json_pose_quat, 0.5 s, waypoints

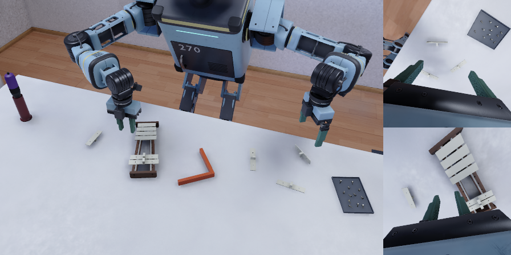R 530 -148 93, 0 -1 -100, -2 100 -1, 36. L 430 480 182, 0 -1 -100, 87 50 -1, 110. Base. Camera 1373 397 965, -70 -25 -67, -33 94 0
{"right": {"position": [0.530, -0.148, 0.093], "rotation": [0.000, -0.012, 1.000, -0.003], "gripper": 0.036}, "left": {"position": [0.430, 0.480, 0.182], "rotation": [0.000, 0.500, 0.866, -0.003], "gripper": 0.110}, "base": [0.000, 0.000, 0.000]}

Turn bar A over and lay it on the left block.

{"right": {"position": [0.515, -0.172, 0.094], "rotation": [0.001, 0.029, 1.000, -0.003]}}
